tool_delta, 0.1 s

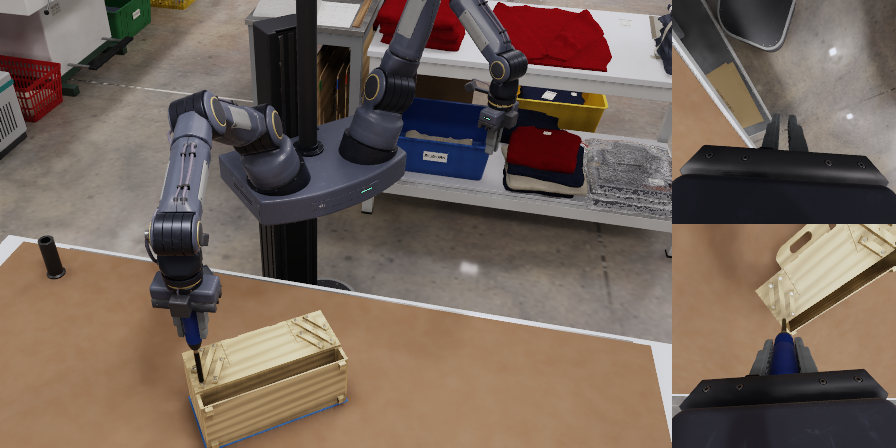R -244 884 812, 0 100 0, 100 0 -10, 30. L 417 874 1445, -1 100 0, 67 1 74, 11. Base. Camera 1186, 1 62 79, 100 -2 0

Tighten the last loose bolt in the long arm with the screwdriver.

R500500500500500500471 L500500500
